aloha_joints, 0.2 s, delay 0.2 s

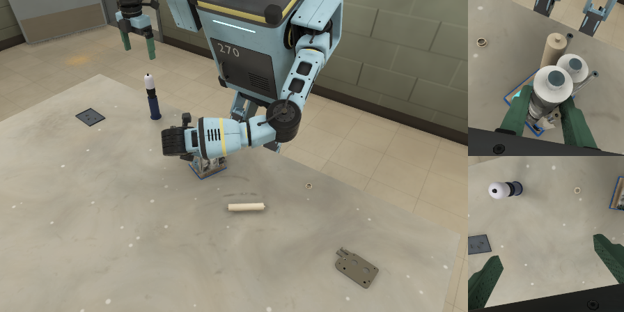R joints 1 138 34 127 -50 68 -128, 358 -244 361, 0 0 -100, 0 100 0, 110. L joints 87 16 -79 68 -71 104 -112, 420 56 115, -69 -18 -70, -24 97 -1, 34. Torso joints 452. Base. Camera 1040 637 853, -60 -43 -67, -58 81 0
[1.516, 0.274, -1.378, 1.187, -1.242, 1.812, -1.950, 0.31, 0.020, 2.416, 0.597, 2.219, -0.867, 1.192, -2.227, 1.00, 0.452, 0.000, 0.000, 0.000]

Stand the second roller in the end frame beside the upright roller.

[1.502, 0.274, -1.360, 1.191, -1.259, 1.820, -1.942, 0.22, 0.019, 2.416, 0.597, 2.219, -0.867, 1.191, -2.227, 1.00, 0.452, 0.000, 0.000, 0.000]
